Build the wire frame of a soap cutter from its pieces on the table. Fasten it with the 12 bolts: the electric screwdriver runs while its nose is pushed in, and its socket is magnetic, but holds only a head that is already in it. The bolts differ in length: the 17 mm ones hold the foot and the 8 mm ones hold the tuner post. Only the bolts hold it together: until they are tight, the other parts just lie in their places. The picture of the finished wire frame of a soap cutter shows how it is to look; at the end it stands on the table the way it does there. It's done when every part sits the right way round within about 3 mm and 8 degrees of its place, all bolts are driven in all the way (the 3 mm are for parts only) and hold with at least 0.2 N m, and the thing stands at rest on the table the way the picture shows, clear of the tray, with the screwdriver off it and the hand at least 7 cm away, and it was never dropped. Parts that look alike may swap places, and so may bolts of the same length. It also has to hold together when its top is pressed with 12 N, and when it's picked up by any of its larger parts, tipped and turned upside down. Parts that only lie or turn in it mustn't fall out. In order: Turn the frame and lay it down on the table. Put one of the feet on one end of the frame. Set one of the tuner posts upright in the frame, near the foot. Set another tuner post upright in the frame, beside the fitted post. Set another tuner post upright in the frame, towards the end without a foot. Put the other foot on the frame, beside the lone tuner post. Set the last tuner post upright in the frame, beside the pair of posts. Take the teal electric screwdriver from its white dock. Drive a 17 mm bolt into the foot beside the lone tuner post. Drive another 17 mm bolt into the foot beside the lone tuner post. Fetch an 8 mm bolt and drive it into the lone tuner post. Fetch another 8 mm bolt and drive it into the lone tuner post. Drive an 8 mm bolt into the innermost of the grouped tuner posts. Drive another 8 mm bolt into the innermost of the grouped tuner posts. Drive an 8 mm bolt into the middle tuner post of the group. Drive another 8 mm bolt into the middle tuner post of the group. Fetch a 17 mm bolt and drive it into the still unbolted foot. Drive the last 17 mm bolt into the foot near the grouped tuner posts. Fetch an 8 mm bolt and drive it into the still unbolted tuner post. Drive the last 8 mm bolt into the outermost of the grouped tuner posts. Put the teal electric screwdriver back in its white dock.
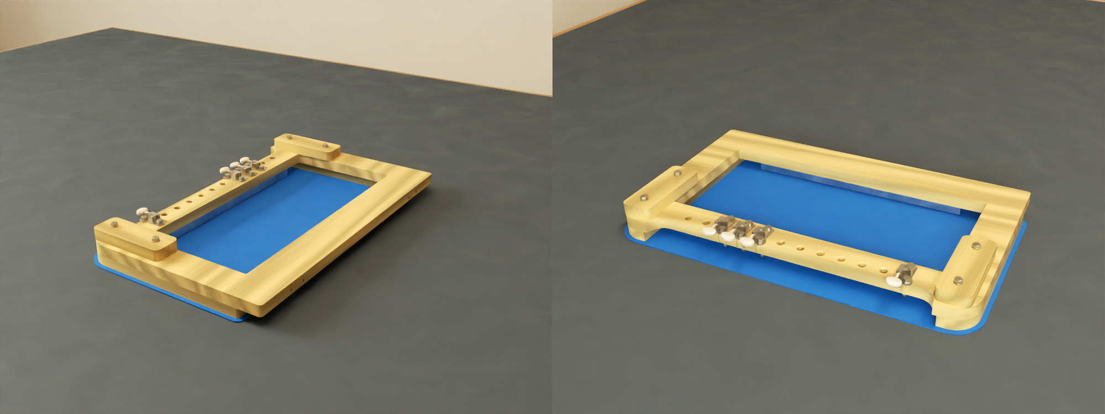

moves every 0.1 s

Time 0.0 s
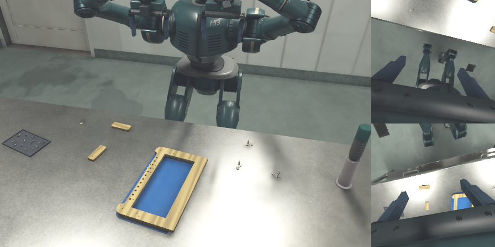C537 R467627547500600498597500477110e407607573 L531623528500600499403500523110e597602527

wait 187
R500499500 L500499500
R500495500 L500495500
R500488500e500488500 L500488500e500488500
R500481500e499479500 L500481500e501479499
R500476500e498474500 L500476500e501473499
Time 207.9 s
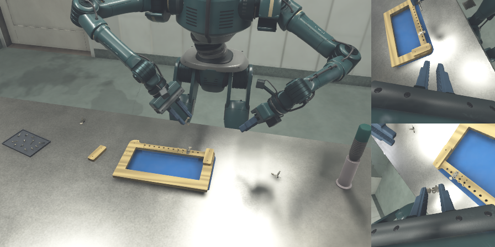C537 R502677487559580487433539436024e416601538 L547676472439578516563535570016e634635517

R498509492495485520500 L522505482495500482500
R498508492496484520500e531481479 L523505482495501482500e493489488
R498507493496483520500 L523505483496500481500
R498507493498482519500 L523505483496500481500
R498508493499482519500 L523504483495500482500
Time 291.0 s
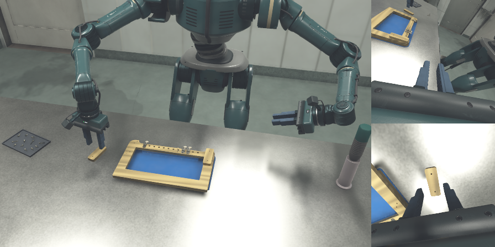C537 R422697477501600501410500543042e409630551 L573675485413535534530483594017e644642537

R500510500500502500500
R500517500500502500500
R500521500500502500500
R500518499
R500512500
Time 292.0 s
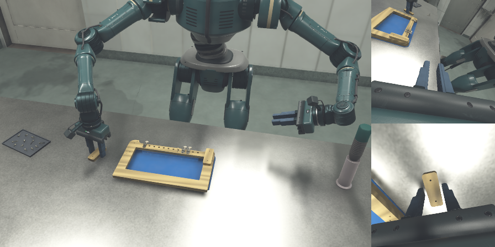C537 R422707477501600501411500546035e411634550 L573675485413535534530483594017e644642537

R500500500500500500493
hold
R500500500500500500493
hold
hold
R500500500500500500493
hold
R500500500500500500504
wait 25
R500496500
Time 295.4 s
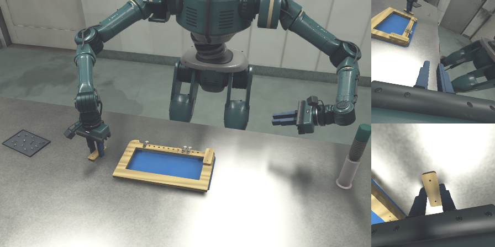C537 R422707477501600501411500546027e411634550 L573675485413535534530483594017e644642537

R500489500
R504479500
R509469501500498500500
R521471503500495500500
R534479504500491500500
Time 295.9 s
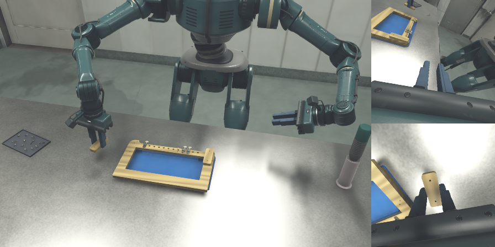C537 R427695478501600501409500542027e409630551 L573675485413535534530483594017e644642537

R542487504501489500500
R545490504501489500500
R543498504501489500500
R538507504500490500500
R527515503500494500500
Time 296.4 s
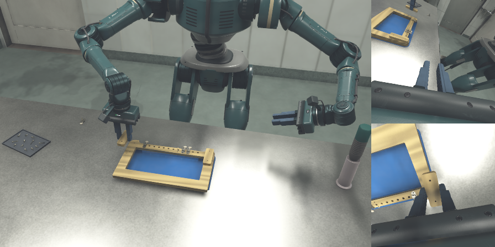C537 R450693480500600501403499523027e413631547 L573675485413535534530483594017e644642537

R513520501500497499500
R504518501
R501511501
R500504500
R500503500
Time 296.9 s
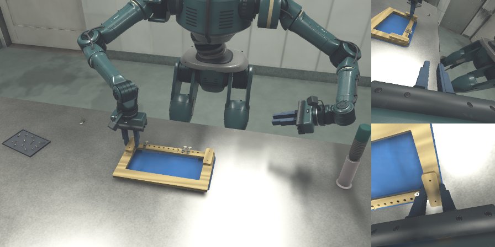C537 R453700481501600502402500521027e415634546 L573675485413535534530483594017e644642537

R499502500
hold
hold
R500500500
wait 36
R500501500
R500502500
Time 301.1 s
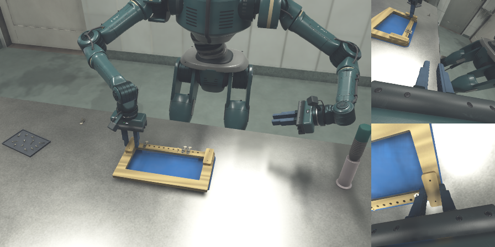C537 R453701481501600501402500521027e415634546 L573675485413535534530483594017e644642537

R500503500
R500503500
R499502500
R499501499
R500501499
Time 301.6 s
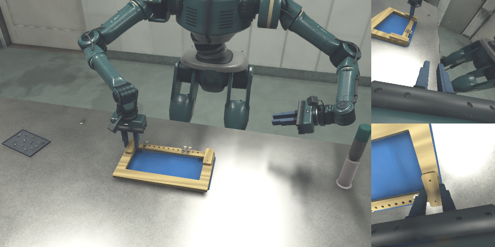C537 R453702481501600502402500521027e415635546 L573675485413535534530483594017e644642537

R501501500
hold
R501502501
R500502501
hold
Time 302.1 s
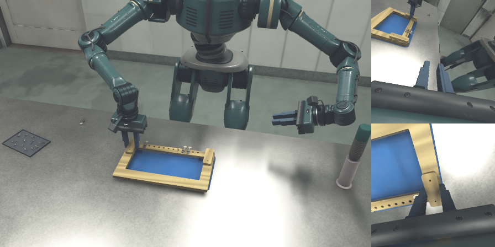C537 R453702481501600501402500521027e415635546 L573675485413535534530483594017e644642537

R499501500
R499502500
hold
R500502500
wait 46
R500502500500500500515
hold
hold
hold
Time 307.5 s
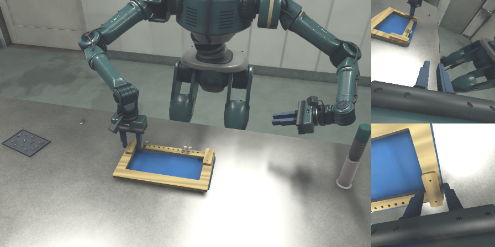C537 R453702481501600501402500521042e415635546 L573675485413535534530483594017e644642537

hold
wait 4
R500494500
R500486500
R500481500
R499482500
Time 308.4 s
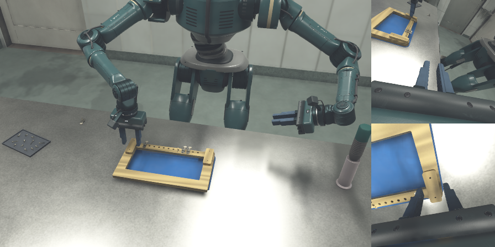C537 R453697481500600501402500521042e414633546 L573675485413535534530483594017e644642537

R500489500
R500496500
hold
hold
hold
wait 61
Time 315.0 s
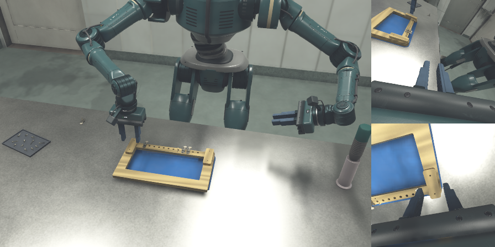C537 R453694481501600501402500521042e414632546 L573675485413535534530483594017e644642537

R499500501500500500474
R495499505
R488497511
R479494520
R472492526
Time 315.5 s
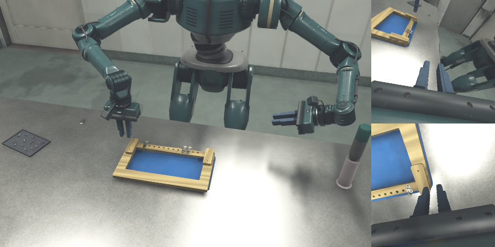C537 R448693486500600501402500521016e409631551 L573675485413535534530483594017e644642537

R466491530
R464491531
R466491532
R466491532
R466491532
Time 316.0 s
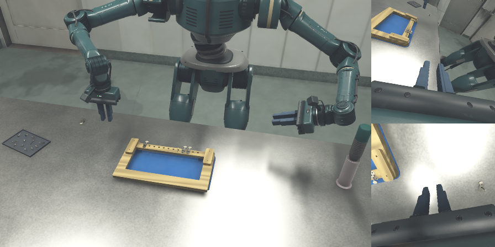C537 R429688502500600501402500521016e397624572 L573675485413535534530483594017e644642537

R466491531
R465490531
R464491532
R464491532
R466494530
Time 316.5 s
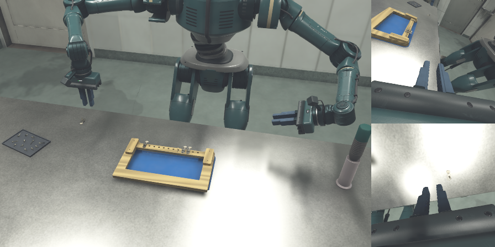C537 R408683521500600501402500521016e393616593 L573675485413535534530483594017e644642537

R470501528
R477509522
R487513512
R495513504
hold
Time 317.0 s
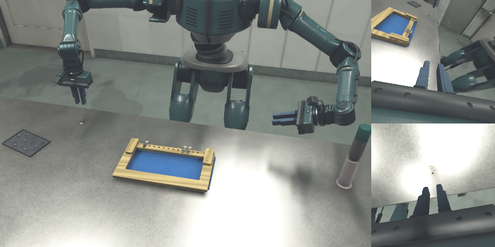C537 R399688529500600502402500521016e393612602 L573675485413535534530483594017e644642537

R500502500
hold
hold
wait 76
R500504499
R499509497500501500500
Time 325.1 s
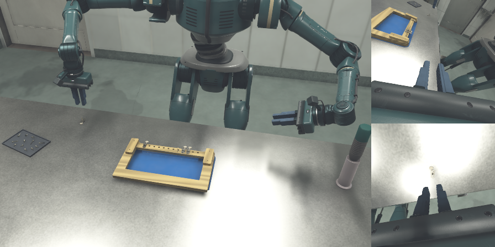C537 R399689528500600501402500521016e393612601 L573675485413535534530483594017e644642537

R498518494
R497526492500502500500
R497525493
R499518497
R500510499
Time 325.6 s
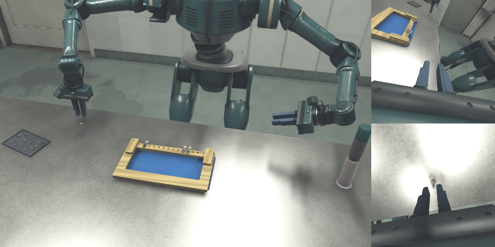C537 R398700525501600502403500523016e393617596 L573675485413535534530483594017e644642537

hold
hold
hold
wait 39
R500503500
R500507500
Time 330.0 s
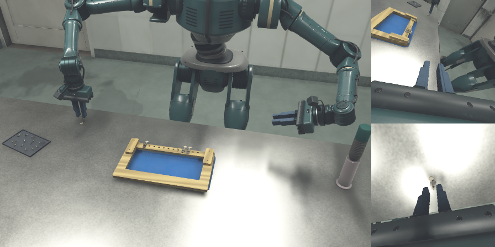C537 R398701525500600501403500523016e393617596 L573675485413535534530483594017e644642537

R500510500
R500510500
R500508500
R500506500e500498497
hold
